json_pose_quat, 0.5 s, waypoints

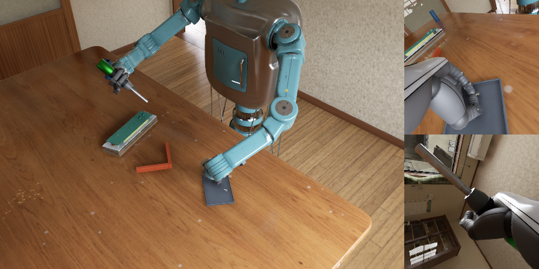R 678 -41 308, 89 42 -17, -15 63 76, 0, tips 35 64 103, 20 38 67, 6 38 67. L 494 286 -2, -24 2 -97, 14 99 -1, 0, tips 18 -38 105, 20 -51 107, 6 -44 63. Base. Camera 1180 998 1044, -51 -57 -64, -74 67 -1
{"right": {"position": [0.678, -0.041, 0.308], "rotation": [0.507, 0.167, 0.747, 0.396], "gripper": 0.000, "thumb": [0.035, 0.064, 0.103], "index": [0.020, 0.038, 0.067], "middle": [0.006, 0.038, 0.067]}, "left": {"position": [0.494, 0.286, -0.002], "rotation": [0.121, -0.072, -0.990, -0.004], "gripper": 0.000, "thumb": [0.018, -0.038, 0.105], "index": [0.020, -0.051, 0.107], "middle": [0.006, -0.044, 0.063]}, "base": [0.000, 0.000, 0.000]}

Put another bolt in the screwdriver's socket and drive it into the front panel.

{"right": {"rotation": [0.504, 0.168, 0.750, 0.395], "thumb": [0.034, 0.065, 0.102], "index": [0.022, 0.047, 0.057], "middle": [0.006, 0.046, 0.059]}, "left": {"position": [0.493, 0.289, -0.005], "rotation": [0.122, -0.067, -0.990, -0.009], "thumb": [0.018, -0.041, 0.104], "index": [0.020, -0.049, 0.106]}}
